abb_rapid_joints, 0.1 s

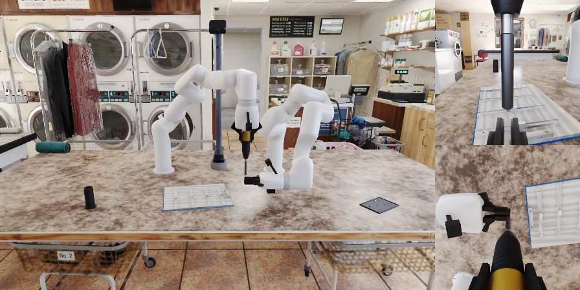R joints 75 41 -56 58 38 102 32, 452 121 309, -14 1 -99, 0 -100 -1, 36. L joints -34 38 26 129 71 80 -161, 450 141 100, -4 -100 0, -100 4 0, 6. Camera 1715 -6 627, -96 0 -27, 0 100 0
T_ROB_R: MoveAbsJ [75.4,41.5,-55.8,57.5,38.3,101.6,31.8], vmax, fine, tool0;
T_ROB_R: g_MoveTo 35.9;
T_ROB_L: MoveAbsJ [-33.8,38.0,25.7,129.4,71.1,79.9,-160.7], vmax, fine, tool0;
T_ROB_L: g_MoveTo 6.5;

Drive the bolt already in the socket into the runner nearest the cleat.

T_ROB_R: MoveAbsJ [75.3,41.5,-55.7,57.3,38.3,101.7,31.8], vmax, fine, tool0;
T_ROB_R: g_MoveTo 1.1;
T_ROB_L: MoveAbsJ [-33.3,37.6,26.4,130.0,72.3,79.0,-160.8], vmax, fine, tool0;
T_ROB_L: g_MoveTo 8.2;
